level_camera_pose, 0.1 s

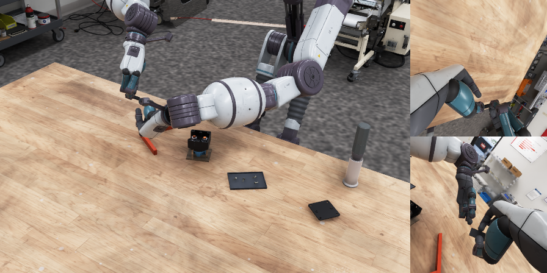R -219 746 1327, -16 98 -13, -11 -15 -98, 5, tips 24 40 133, 26 76 135, 9 55 82. L -180 754 1271, -40 -2 92, 29 -95 11, 4, tips 21 -41 153, 24 -75 155, 9 -54 93. Base. Camera 1699, 1 56 83, 100 -3 0
R445686582484598487489485402005t500500500i500500500m500500500 L455689568460498592529405511004t500500500i500500500m500500500 B500500500

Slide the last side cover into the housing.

R445686582484598487489485402003t500501499i500499500m500499504 Li499500500
